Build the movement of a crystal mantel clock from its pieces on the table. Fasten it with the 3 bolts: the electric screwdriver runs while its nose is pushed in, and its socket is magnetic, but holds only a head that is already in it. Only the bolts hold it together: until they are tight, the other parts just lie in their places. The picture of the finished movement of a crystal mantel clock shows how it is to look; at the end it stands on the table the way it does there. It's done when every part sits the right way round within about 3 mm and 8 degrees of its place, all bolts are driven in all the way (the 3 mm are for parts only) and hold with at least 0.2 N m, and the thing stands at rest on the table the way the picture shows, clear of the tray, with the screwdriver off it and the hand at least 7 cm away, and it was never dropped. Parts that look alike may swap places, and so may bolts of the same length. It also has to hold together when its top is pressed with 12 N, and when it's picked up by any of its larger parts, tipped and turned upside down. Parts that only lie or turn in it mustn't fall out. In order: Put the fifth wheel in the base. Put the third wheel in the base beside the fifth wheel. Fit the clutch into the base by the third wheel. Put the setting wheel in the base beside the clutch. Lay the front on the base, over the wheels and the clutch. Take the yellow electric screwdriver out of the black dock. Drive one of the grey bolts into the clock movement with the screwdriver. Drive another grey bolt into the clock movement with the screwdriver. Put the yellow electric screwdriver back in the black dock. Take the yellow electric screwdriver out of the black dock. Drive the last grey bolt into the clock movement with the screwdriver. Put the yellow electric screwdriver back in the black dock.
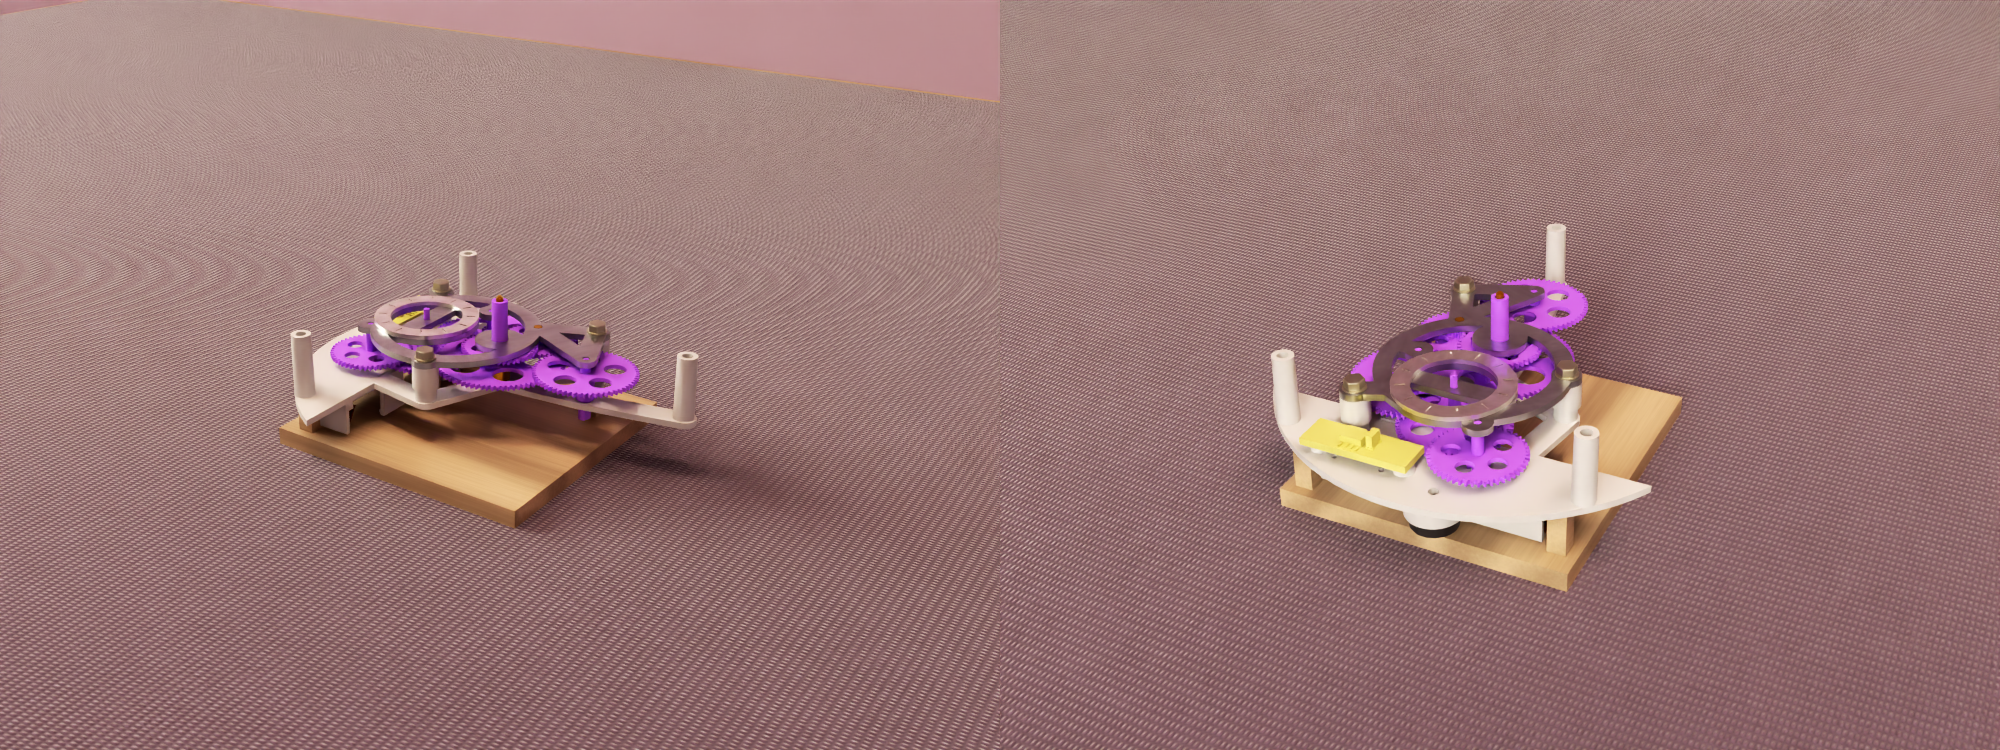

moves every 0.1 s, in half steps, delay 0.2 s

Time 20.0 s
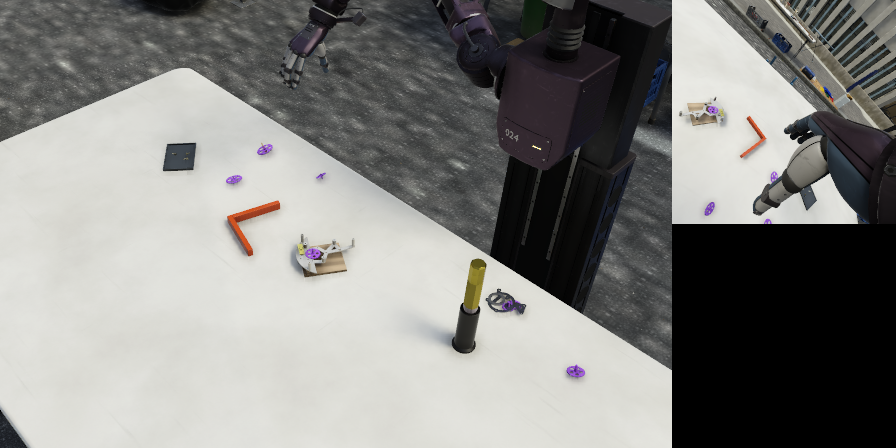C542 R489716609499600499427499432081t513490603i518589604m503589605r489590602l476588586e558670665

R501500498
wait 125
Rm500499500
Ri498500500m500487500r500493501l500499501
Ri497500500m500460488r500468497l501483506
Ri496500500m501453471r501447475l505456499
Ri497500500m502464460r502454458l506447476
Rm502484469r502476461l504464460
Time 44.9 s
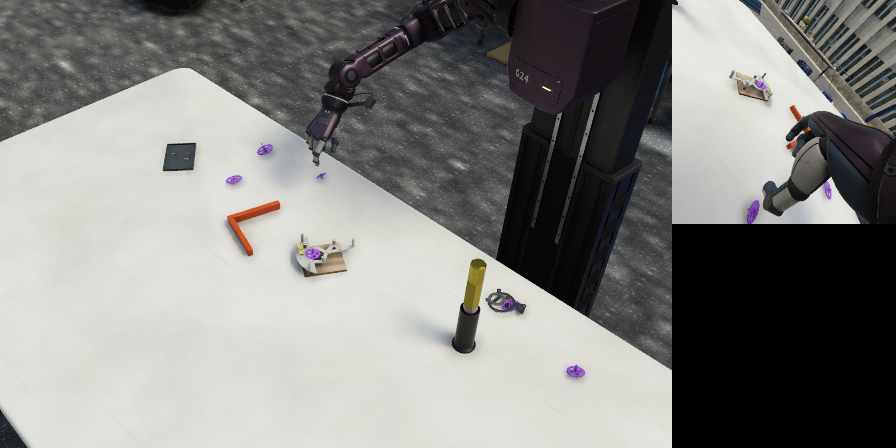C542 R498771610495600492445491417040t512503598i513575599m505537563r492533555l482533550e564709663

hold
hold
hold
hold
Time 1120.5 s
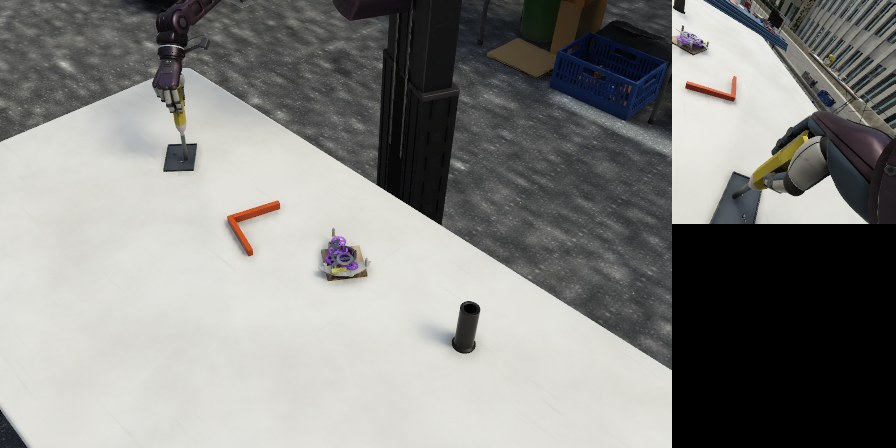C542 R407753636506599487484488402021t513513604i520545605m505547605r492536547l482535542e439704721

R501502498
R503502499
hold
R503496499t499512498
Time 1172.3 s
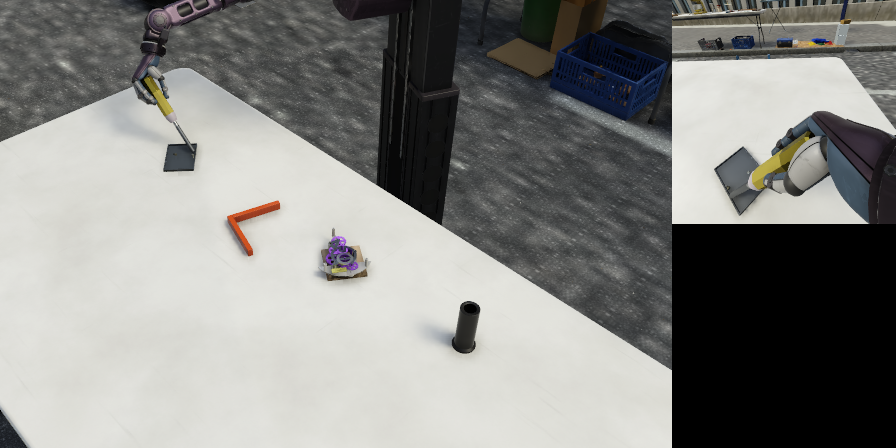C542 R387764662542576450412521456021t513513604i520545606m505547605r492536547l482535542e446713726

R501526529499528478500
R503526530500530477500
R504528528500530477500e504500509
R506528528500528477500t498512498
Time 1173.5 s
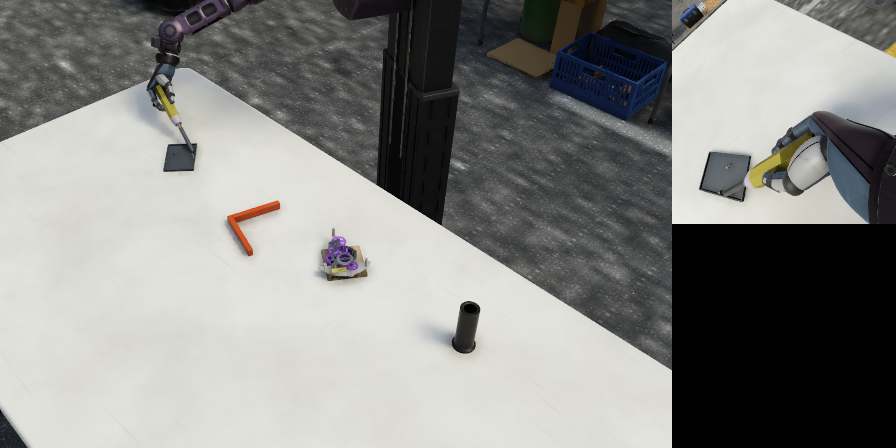C542 R389779678537550422423564505021t515513604i520546606m505547605r491536548l482535542e451716730

R524520518498524477500t494512498
R518510504500514486500
R511502490
R504498482
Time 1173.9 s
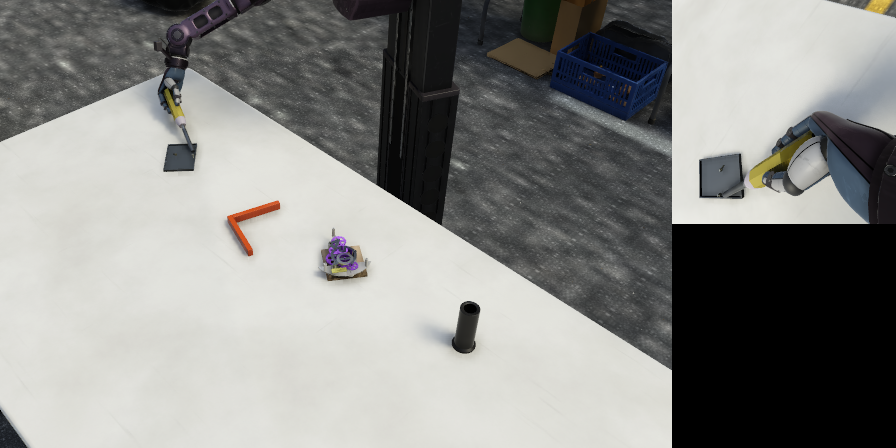C542 R393784682530542414438577516021t515513604i520546605m505547605r491536548l482535542e454718733

R503498480t494511498
R503498480
R503498480t493511498
R503498480
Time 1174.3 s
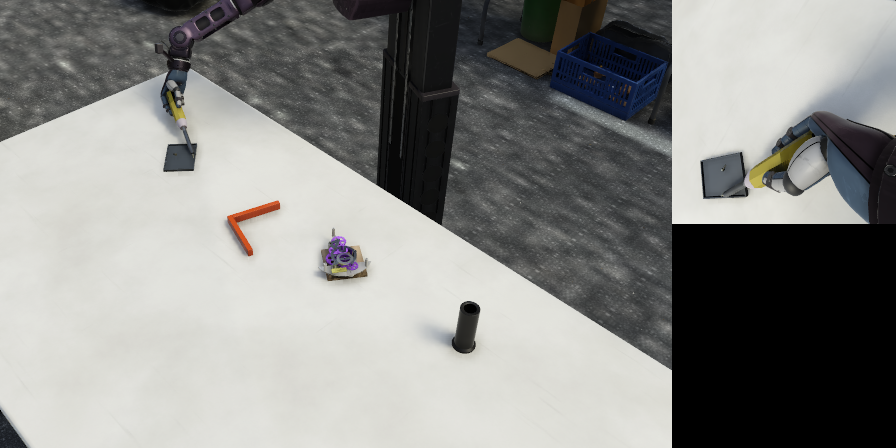C542 R394784680528541413440578517021t515513604i520546605m505548605r491536548l482535542e454719733

R504498482
R504500482
R504500482
R505498480
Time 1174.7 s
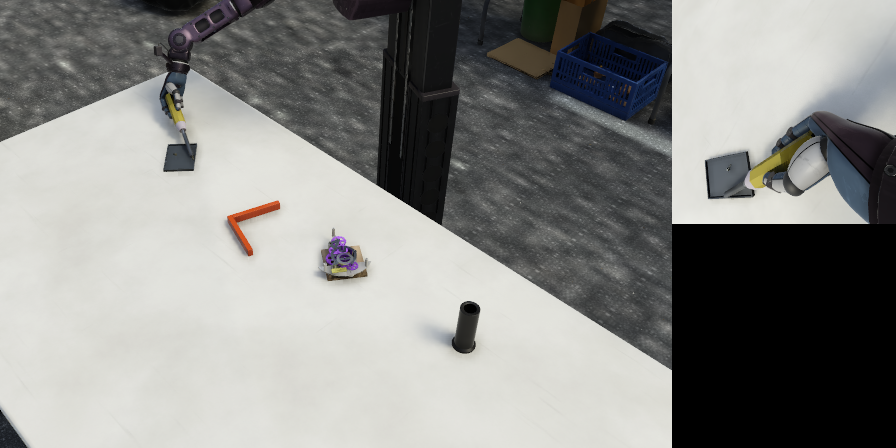C542 R394784677528541413440578517021t514513604i520546605m505548605r491536548l482535542e454719731

R505498480
R503498480
R502498482
hold
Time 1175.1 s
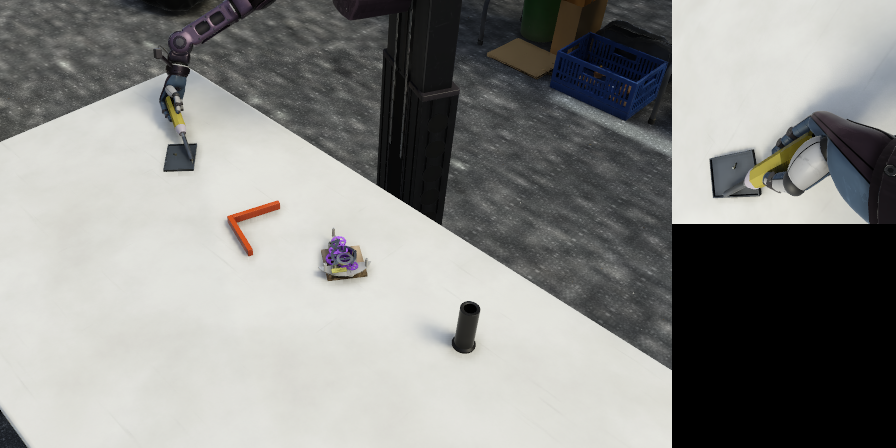C542 R394784673528541413440578517021t514513604i520546605m505548605r491536548l482535542e454720730

hold
hold
hold
hold
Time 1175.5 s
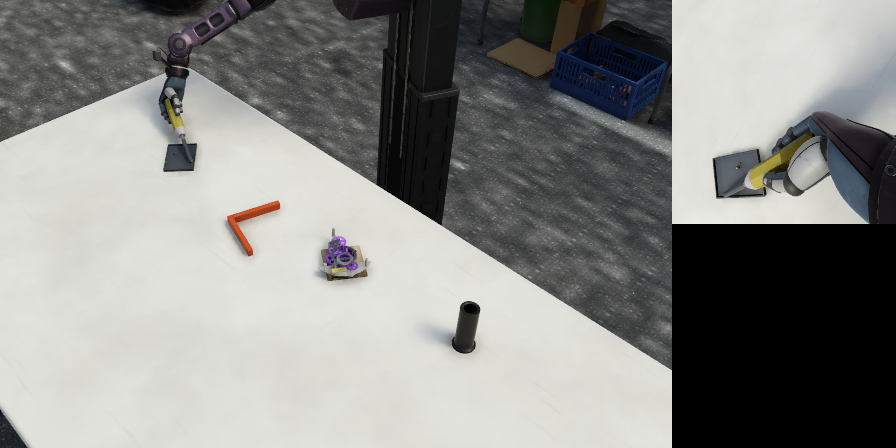C542 R394784671528541413440578517021t514513604i520546605m505548605r491536548l482535542e454720728

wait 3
R504498498
R503500495
R504500493
hold
R503498495
R503498495t493511498
R504498493
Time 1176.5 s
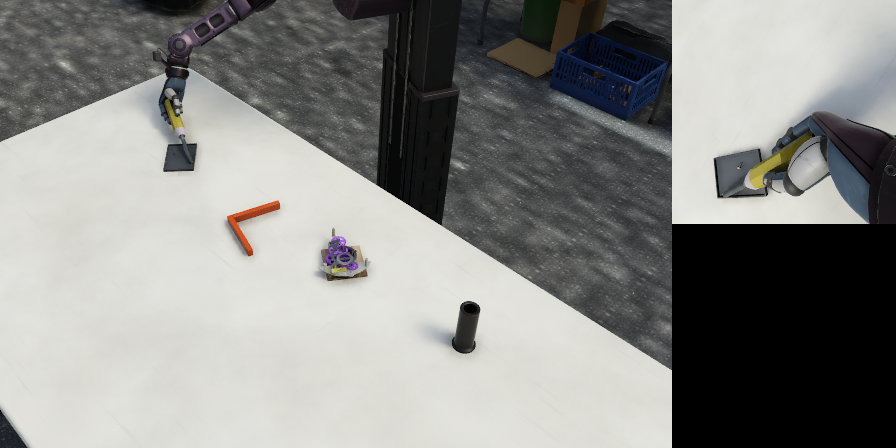C542 R394784670528541413440578517021t514513604i520546605m505548605r491536548l482535542e454720728

R504498493
R504500493
R504500493
R504500493
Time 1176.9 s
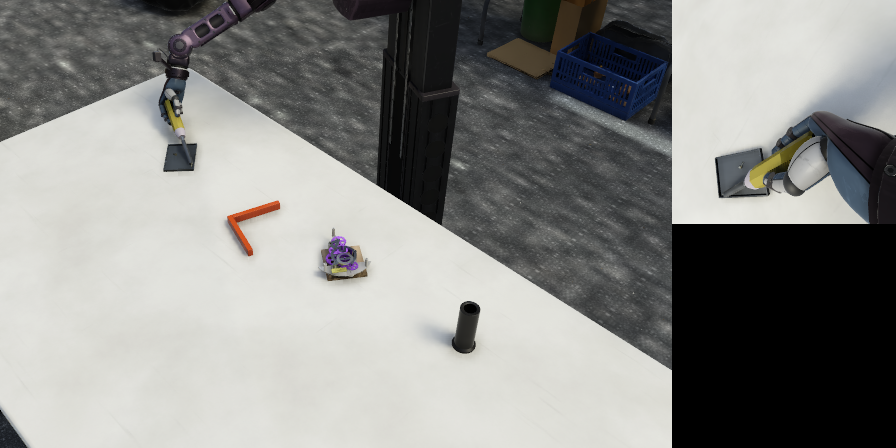C542 R394784669528541413440578517021t514513604i520546605m505548605r491536548l482535542e454720728

R504498493
R503498495
R501498494
R503498492
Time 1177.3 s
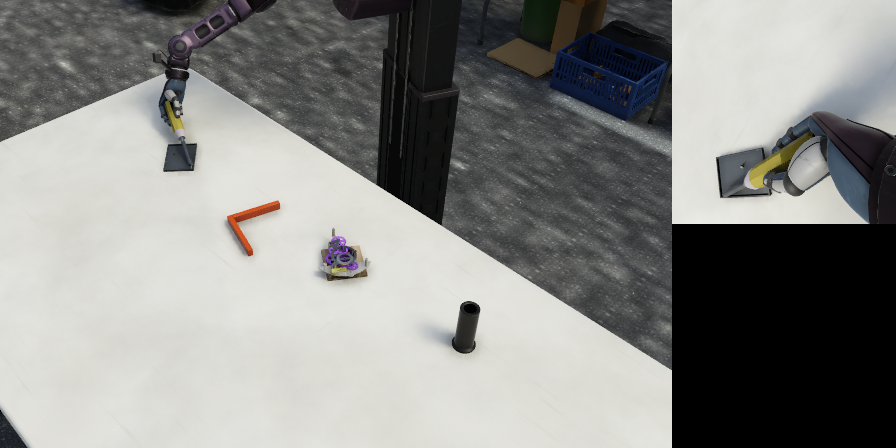C542 R395784668528541413440578517021t514513604i520546605m505548605r491536548l482535542e454720727

hold
R504500493
R504500493
R503498499500500500500
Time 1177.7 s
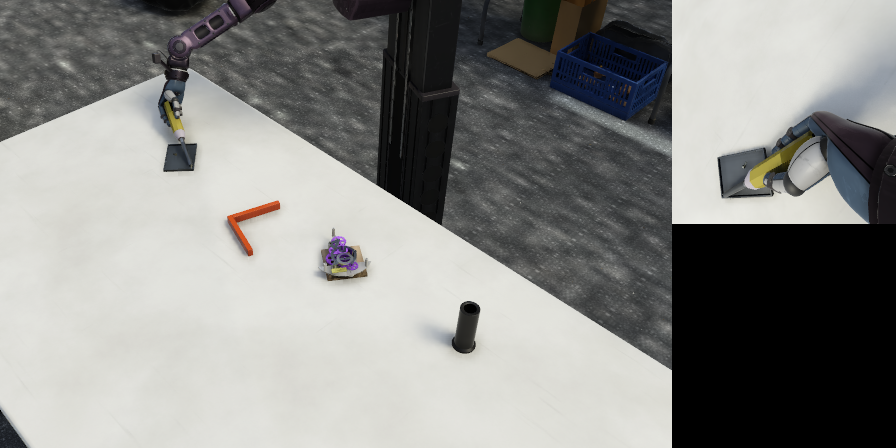C542 R394784667528541413440578517021t514513604i520546605m505548605r491536547l482535542e453720727

R504498500502498501500
R506498499502498501500
R504498498
hold
hold
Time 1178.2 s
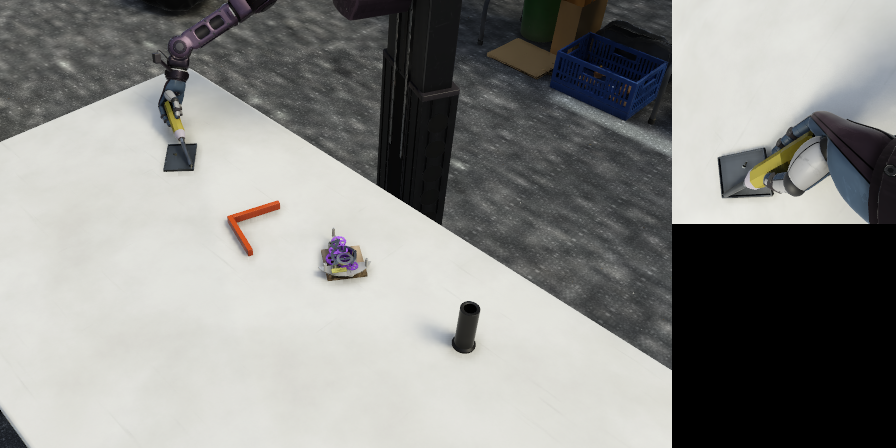C542 R395784667528541413440578517021t513513604i520546605m505548605r491536547l482535542e453721727

hold
hold
hold
hold
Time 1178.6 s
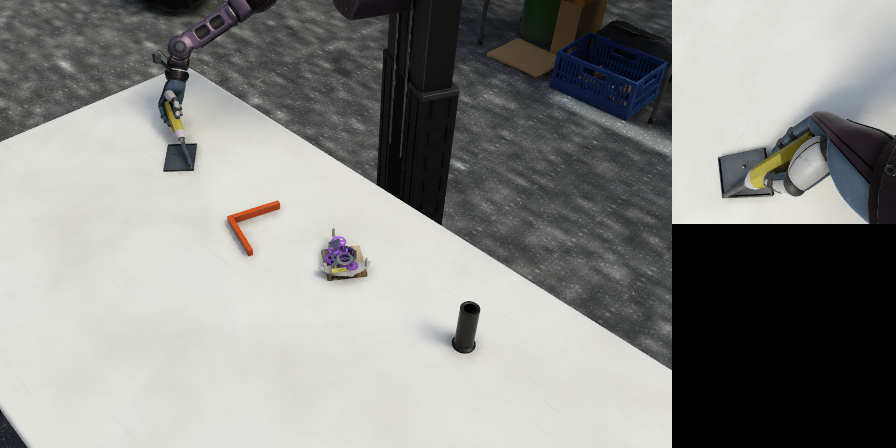C542 R395784667528540413440578517021t513513604i520546605m505548605r491536547l482535542e453721727

R504500498
R505502496
R507502493
R506502490
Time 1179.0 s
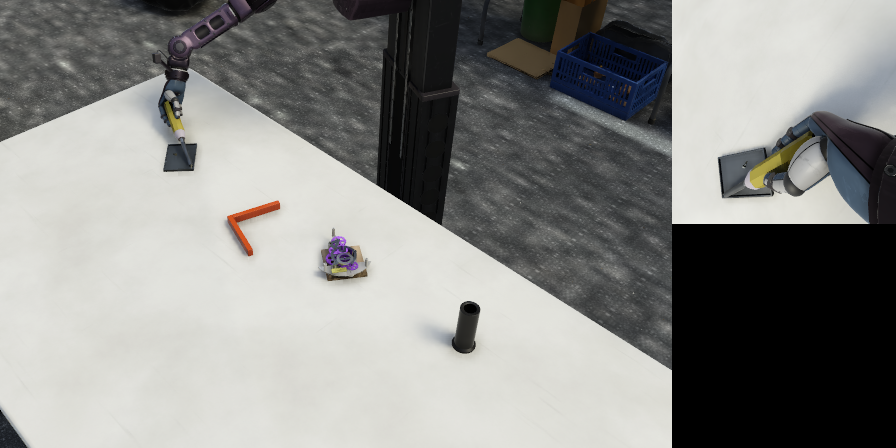C542 R395784667528540413440578517021t513513604i520546605m505548605r491536547l482535542e453721727

R507502488
R507500488
R508500486
R510502487
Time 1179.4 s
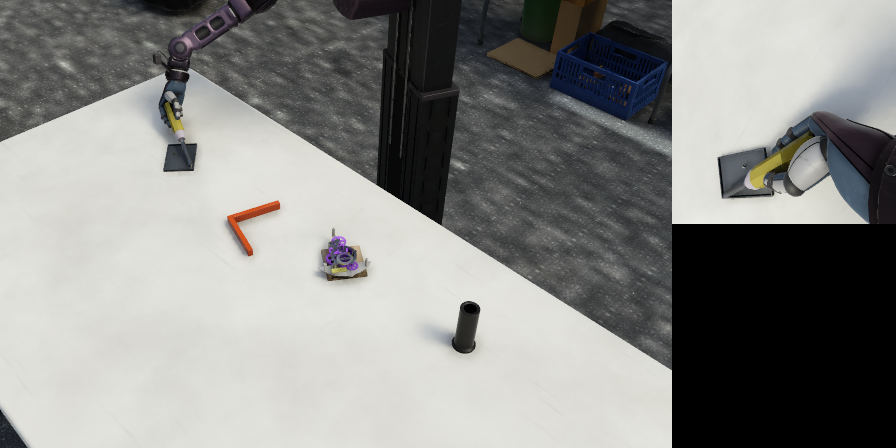C542 R395785667528540413440578517021t513513604i520546605m505547605r491536547l482535542e454721726

R515502491503502499500
R520502494503508499500
R525502497502512501500
R530502497502514501500
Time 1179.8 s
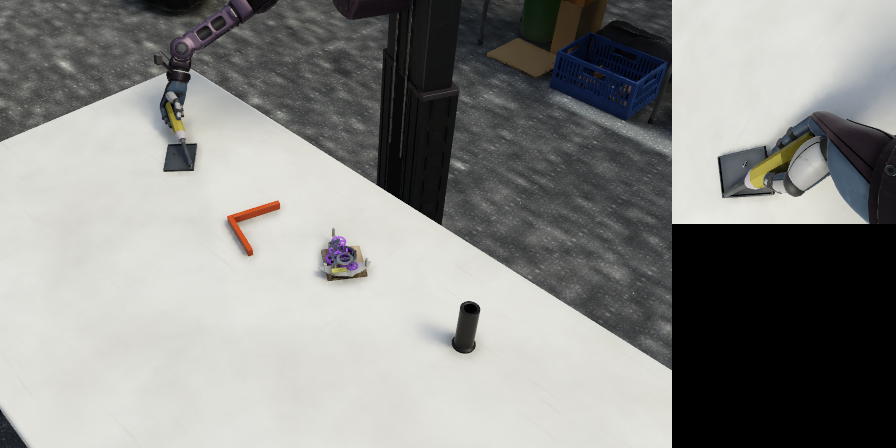C542 R396785667527541412441578518021t513513604i520546605m505547605r491537547l482535542e454721727

R529500495502514501500
R528500494503514499500
R525500494503510499500
R515498495
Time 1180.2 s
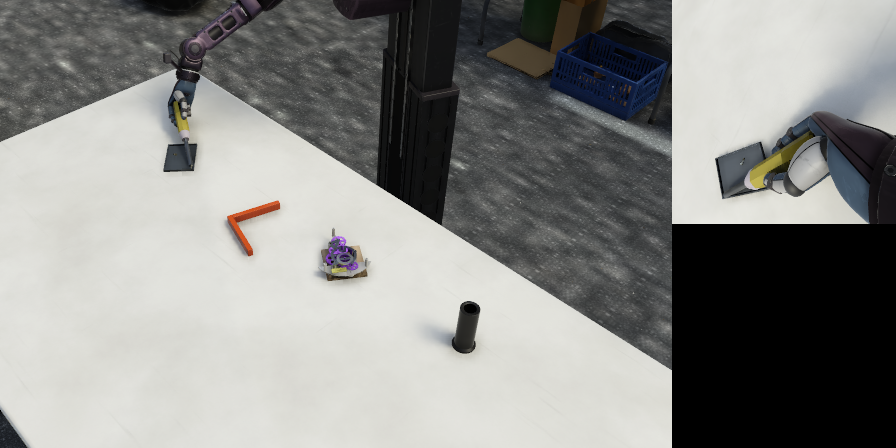C542 R400785668517541410443578524021t513513604i520546605m505547605r491537547l482535542e459722734

R508498495502500501500
R504498498
R503498499
hold
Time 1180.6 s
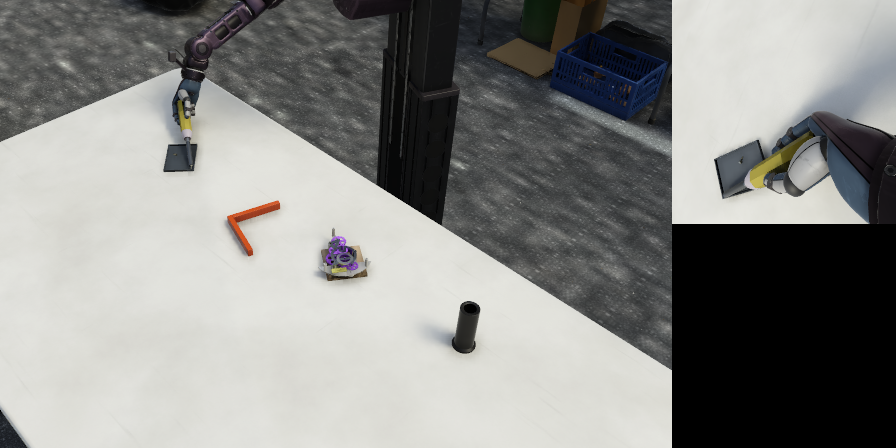C542 R401784668513541410444578527021t513513604i520546605m505547605r491537547l482535542e461722737

hold
hold
hold
hold
hold
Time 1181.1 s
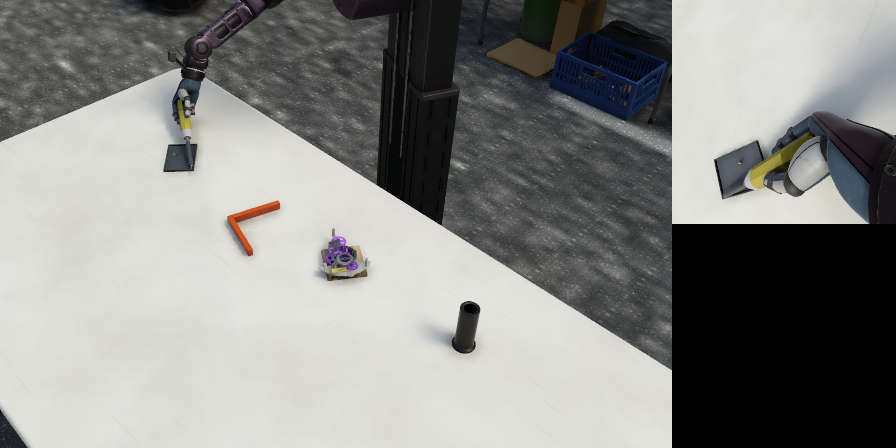C542 R401784669513541410444578527021t513513604i520546605m505547605r491536547l482535542e461722737

hold
hold
hold
R504498500
R504496505
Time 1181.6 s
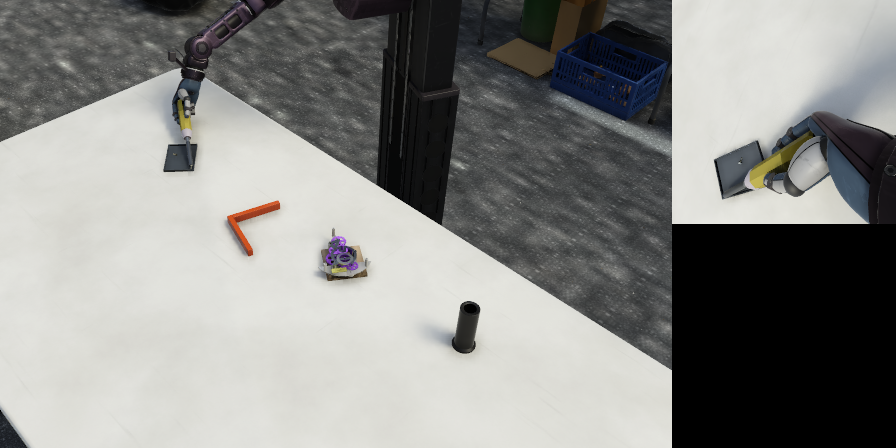C542 R401784669513541410444578527021t513513604i520546605m505547605r491536547l482535542e461722737

R501494510
R498488511
R493478507503492507500
R488468500505486510500
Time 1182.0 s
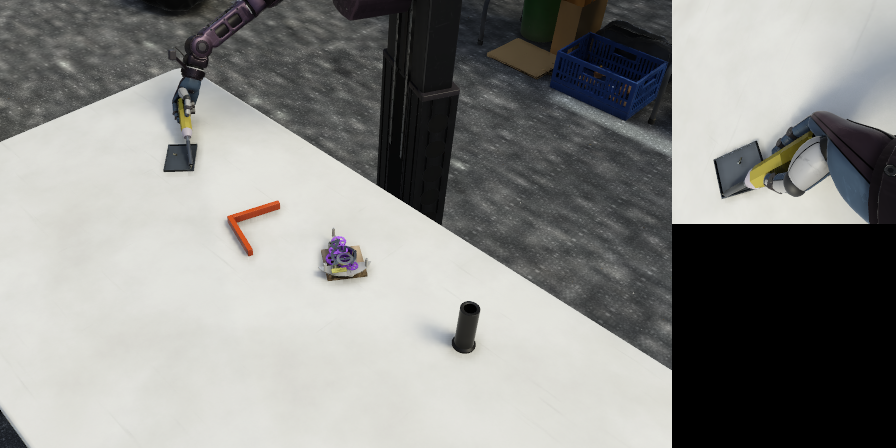C542 R401784670513541410444578527021t513513604i520546605m505548605r491536547l482535542e461722738

R483462497506482513500
R481460493506482513500
R482466491506482513500t498512498
R484472488505482515500t501512499m500491496
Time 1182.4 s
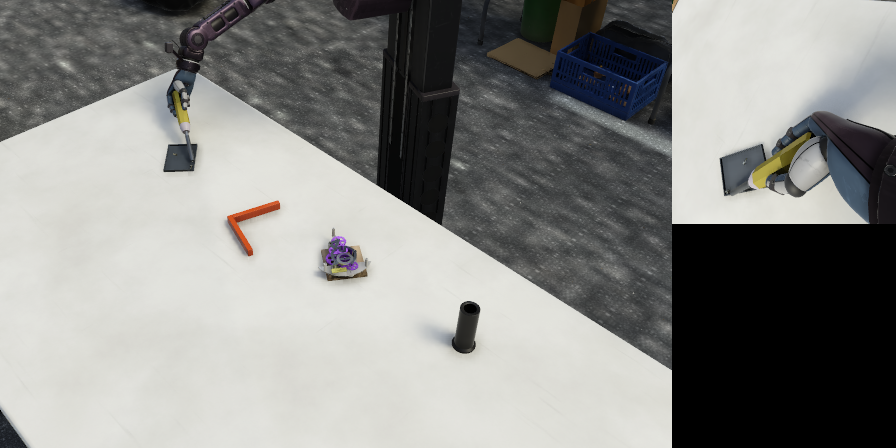C542 R398778671518544412436573524021t509513604i520545605m505548605r491536547l482535542e459720740

R487476487505482515500t504511499i500498500
R487476487503484514500t505512499
R487476487503484514500t505512499m499490495
R488478485503484514500t505512499m498489495
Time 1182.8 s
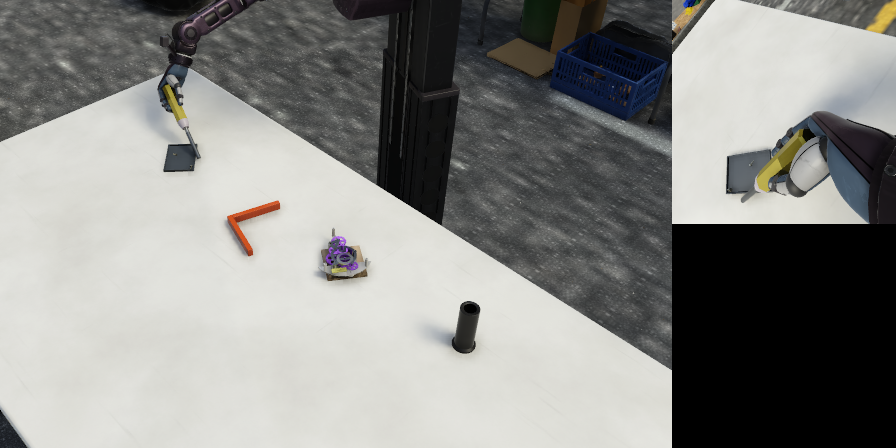C542 R395773669524550417427566518021t507513604i520544605m506549605r492536547l482535542e456717739

R491478485504484512500i499497499
R491478485504484512500
R491478485503484514500
R491480485503484514500
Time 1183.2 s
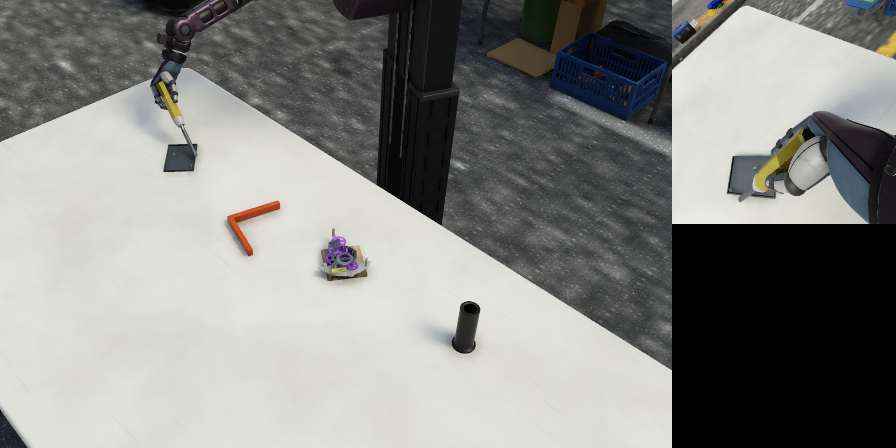C542 R393769666528554421420558511021t511513604i520545606m505548605r492536547l482535542e454716737

R490480482503484514500
R492482483504482512500
R492484483503482511500t502512498
R490482482503484511500
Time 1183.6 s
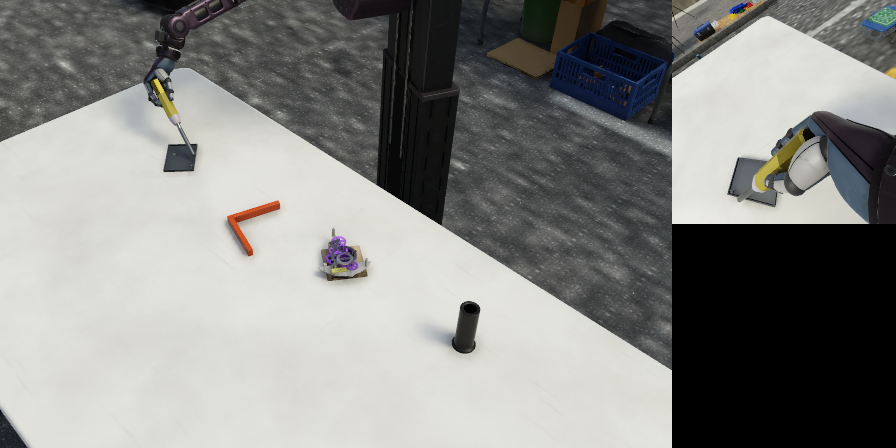C542 R390766663531559426414550503021t511513604i520545606m504548605r492536547l482535542e451715735

R491482480503484514500
R493482481503484514500i499496498
R494484482503482514500
R496482481504482512500
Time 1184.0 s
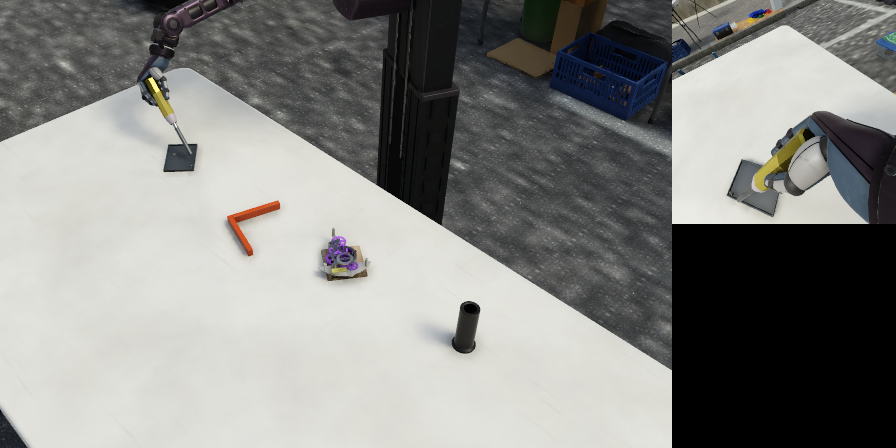C542 R388763660535564431410543494021t512513604i520545606m504548605r492536547l482535542e449713731

R494482482504484512500i499497499
R496482483504484512500
R497482482502484513500t502512498
R497484479502482513500
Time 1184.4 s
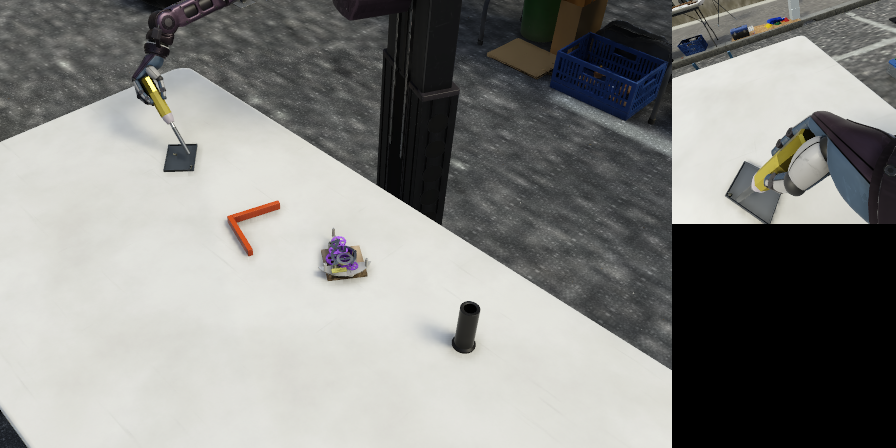C542 R387761657537569437408535484021t512513604i520545605m504547605r492536547l482535542e446712728

R497484479502482513500
R495482478503480514500
R495478471506476518500
R494472464505470522500
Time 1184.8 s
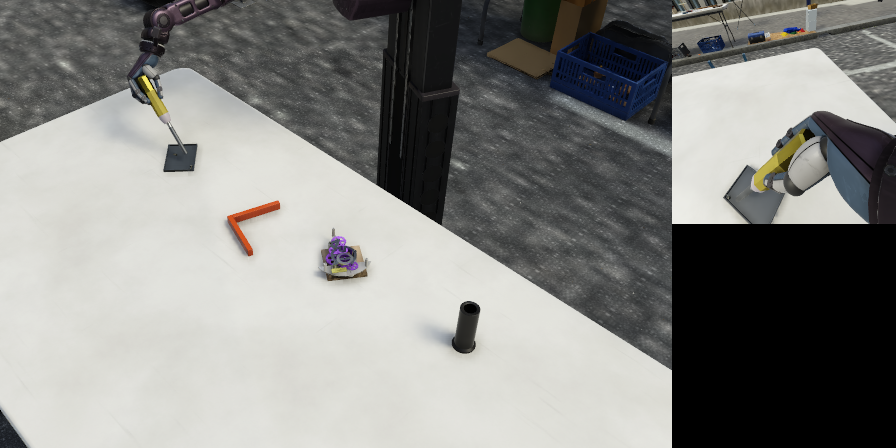C542 R386758654538573443407527474021t513513604i520545605m504547605r492536547l482535542e444711725

R494472464506466525500
R495474462506464525500
R496476465506466525500t500512498
R498476466506466525500
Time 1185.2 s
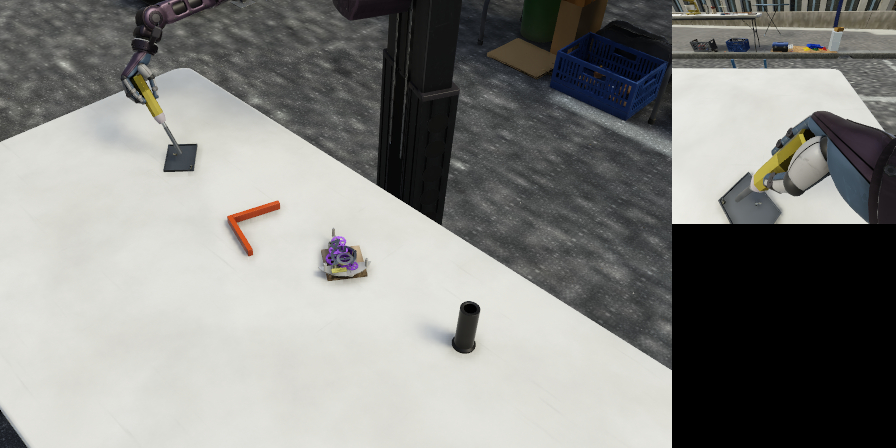C542 R384754647537580453412515455021t513512604i520545605m504547605r492536547l482535542e441709720

R500476467504466524500
R500478469505464522500
R502480471505464522500
R505482473505464522500
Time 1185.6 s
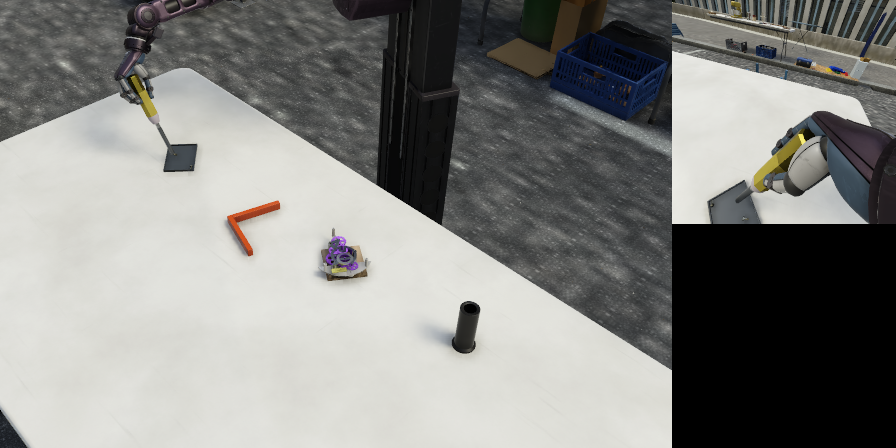C542 R383750641533588465423503436021t513512604i520545605m504547605r492536547l482535542e439706713

R510484473504464524500
R511486474504464524500e491484480
R514488478504464524500
R514490481504466524500
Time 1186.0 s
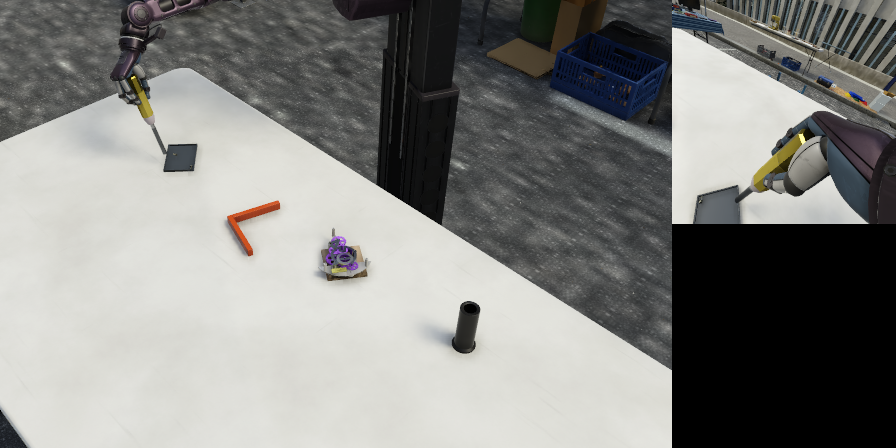C542 R383748636526593475442494419021t513512604i520545605m504547605r492536547l482535542e437703707

R521490482505466522500
R524494484505464522500t500513498
R531498488503464521500
R531500491502468520500t499513498
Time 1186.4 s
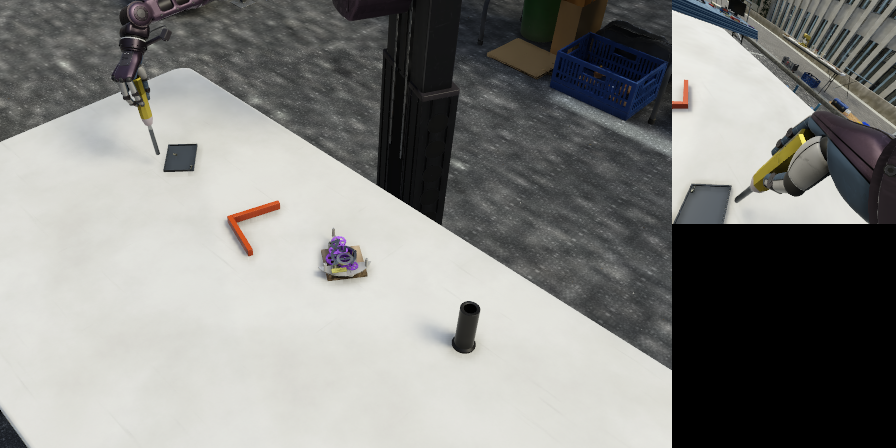C542 R386746633516597483465490407021t513512604i520545605m504547605r492536547l482535542e436701704

R521500497502480513500m500491495
hold
hold
hold
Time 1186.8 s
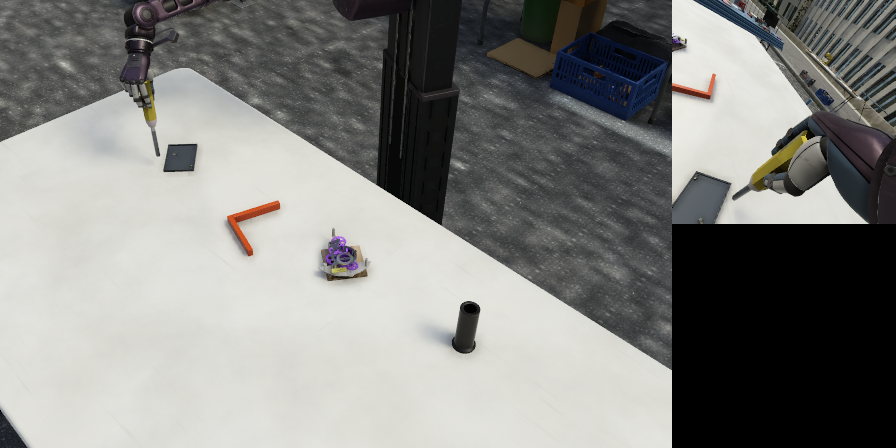C542 R390747632507599487483488402021t513512604i520544605m505547605r492536547l482535542e436702705

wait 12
Rm500492496
hold
hold
hold
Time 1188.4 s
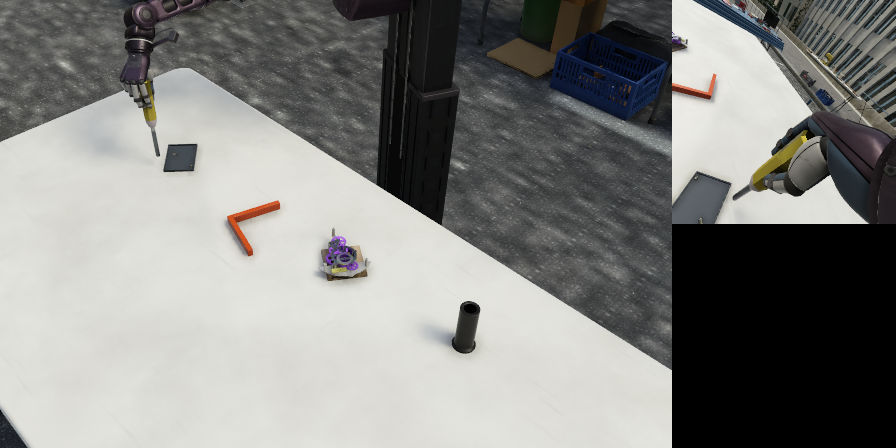C542 R390747631508599487483488402021t512512604i520544605m505547605r492536547l482535542e436702705

hold
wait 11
Rt501513499
hold
hold
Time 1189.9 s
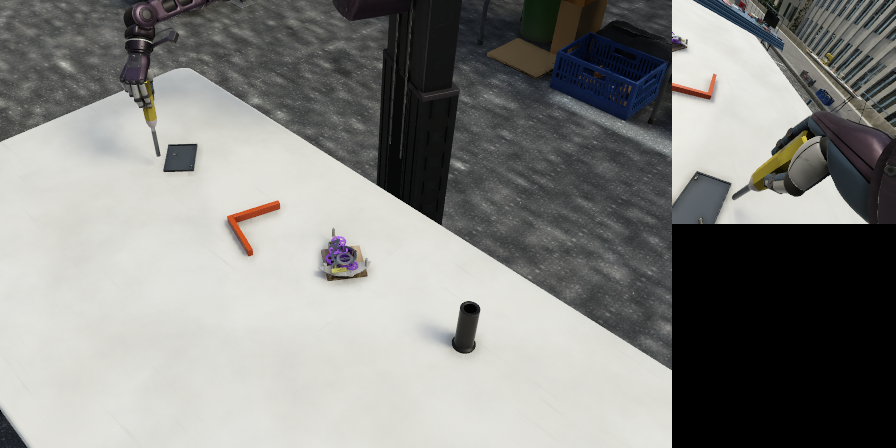C542 R390747631508599487483488402021t512512604i520544605m505547605r492536547l482535542e436702705

Rt500513498
hold
hold
Rm499491495
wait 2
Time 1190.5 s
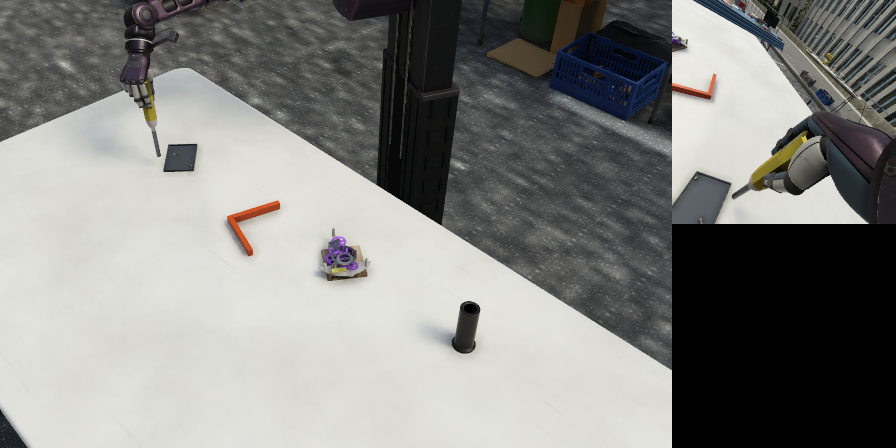C542 R390747631508599487483488402021t513512605i520545605m505547605r492536547l482535542e436702705

hold
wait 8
Rt499513498
hold
hold
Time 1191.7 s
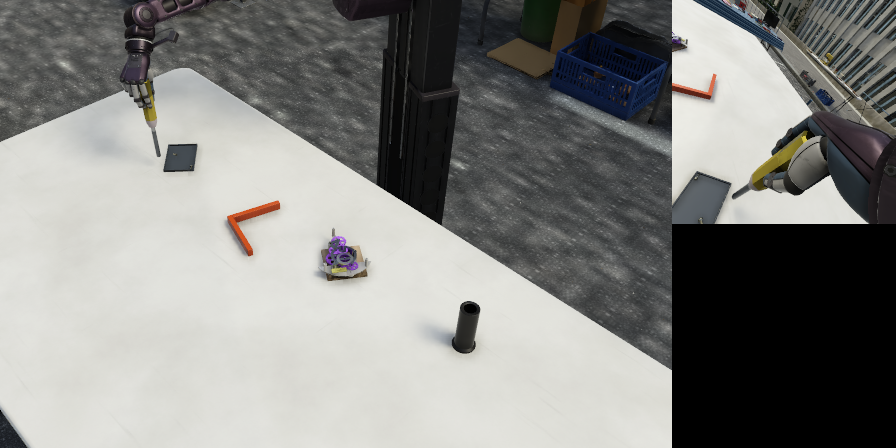C542 R390747631508599487483488402021t513512605i520545605m505547605r492536547l482535542e436702705

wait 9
Ri500497499
hold
hold
Ri499498499
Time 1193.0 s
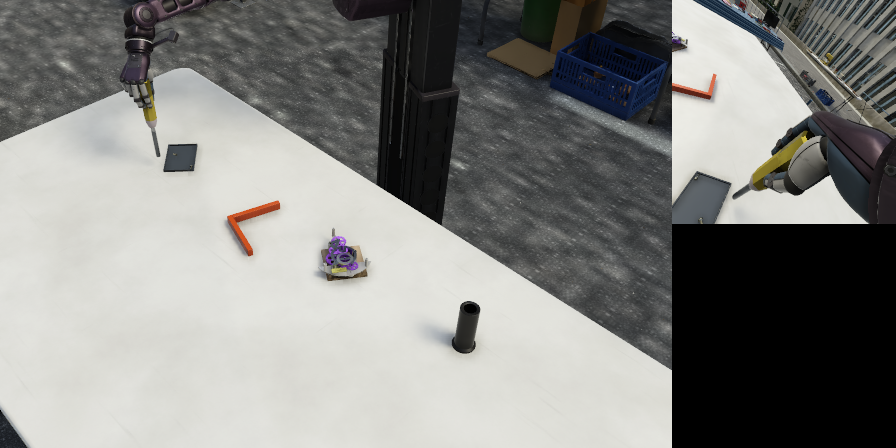C542 R390747631508599487483488402021t512512605i520544605m505547605r492536547l482535542e436702705

Rm500491496
hold
hold
Ri499497499
Rt500512498
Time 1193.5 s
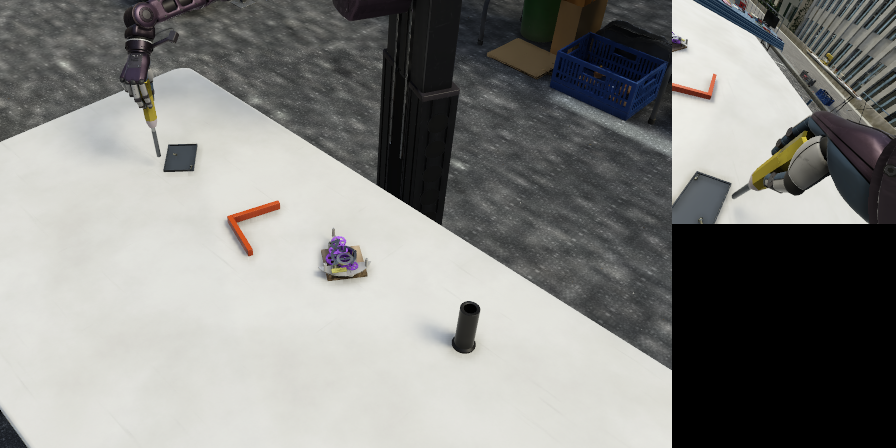C542 R390747631508599487483488402021t512513605i520545605m506548606r492536547l482535542e436702705

hold
hold
Rt501513498
hold
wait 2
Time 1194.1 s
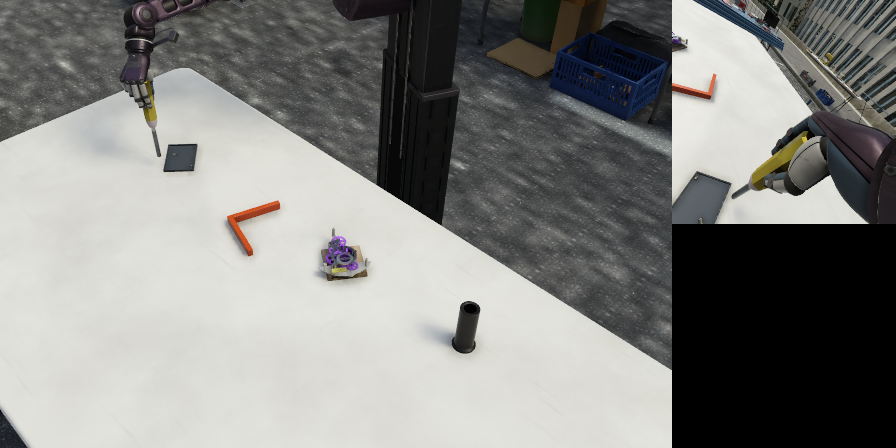C542 R390747631508599487483488402021t513512605i520545605m506547606r492536547l482535542e436702705

hold
hold
hold
hold
Rm499491495
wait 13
Rm498491495
hold
hold
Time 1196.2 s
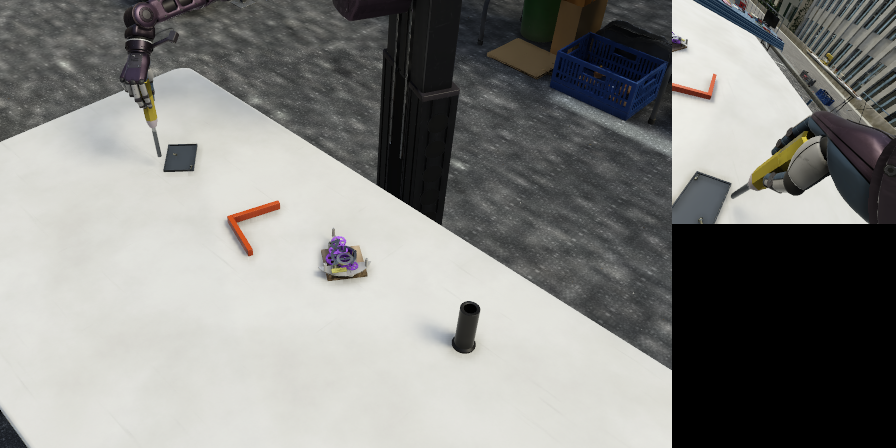C542 R390747631508599487483488402021t513512605i520545605m506547605r492536547l482535542e436702705

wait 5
Rm500492496
hold
hold
Rt499513498
hold
hold
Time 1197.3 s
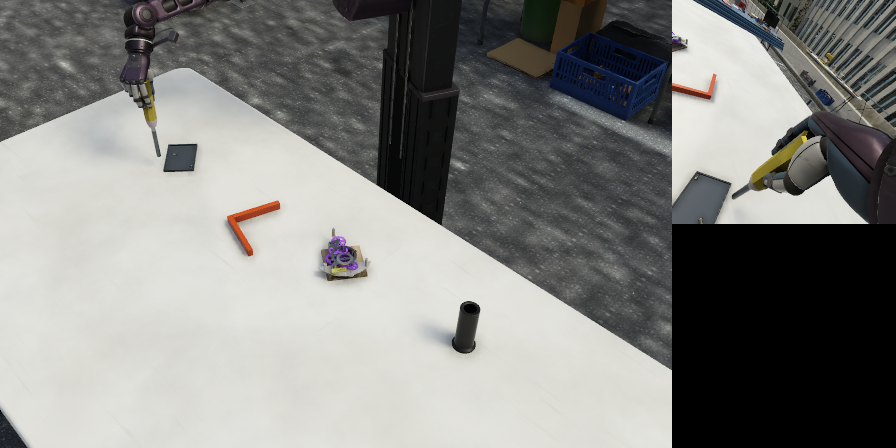C542 R390747631508599487483488402021t513512605i520545605m504547605r492536547l482535542e436702705

hold
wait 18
Rt499513498
hold
hold
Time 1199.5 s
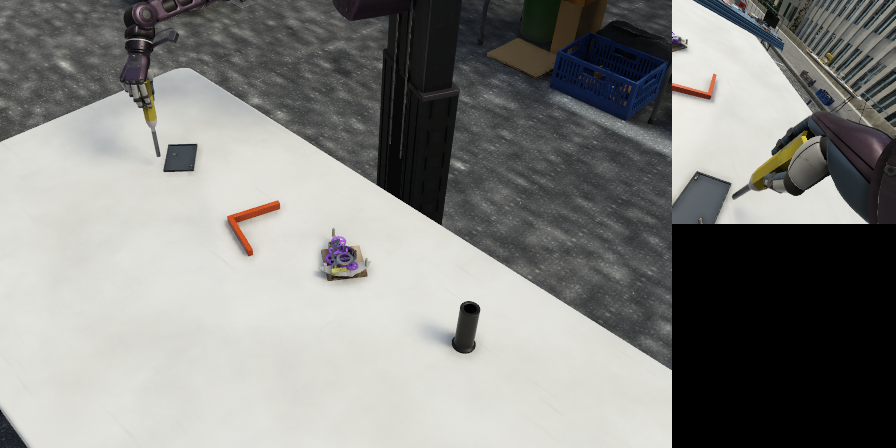C542 R390747631508599487483488402021t513513605i520545605m504547605r492536547l482535542e436702705

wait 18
R506496499
R517498496
R530502493
R546506491501500503500
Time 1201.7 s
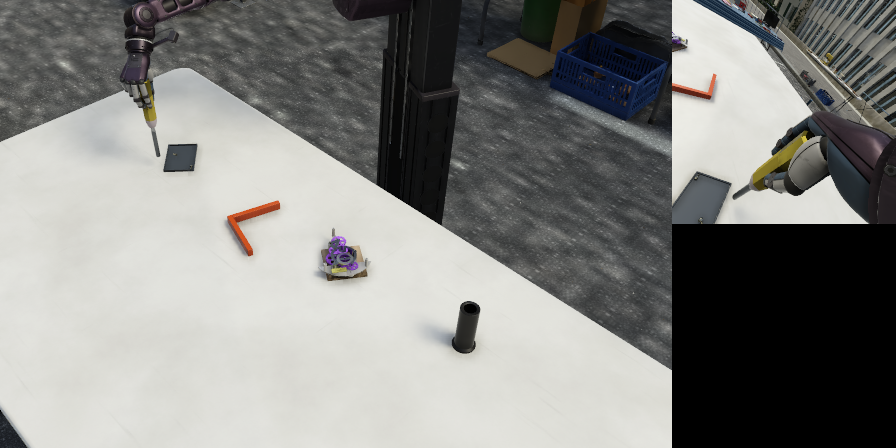C542 R390747631508599486483488402021t512513605i520545605m504547605r492536547l482535542e436702705

R553508491
R556508493
R554506493
R549504493
